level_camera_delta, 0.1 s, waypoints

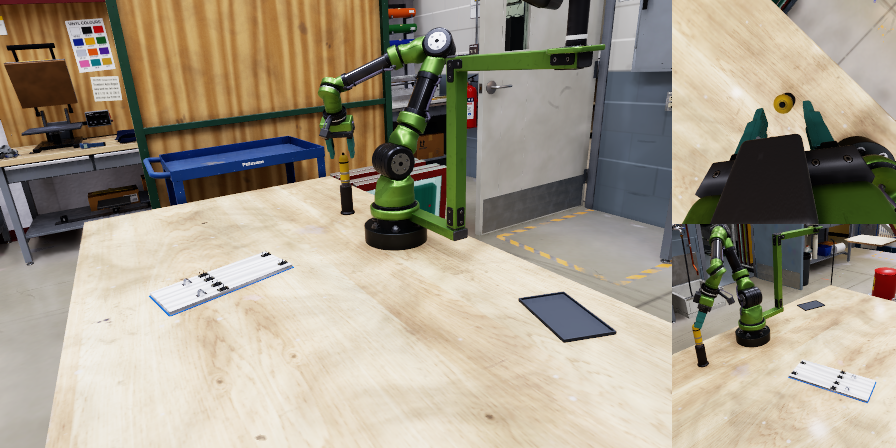R -2 271 1427, 9 90 42, 98 0 -21, 52. Camera 473, -3 33 94, 100 8 0

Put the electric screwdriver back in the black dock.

R499488494500500500500
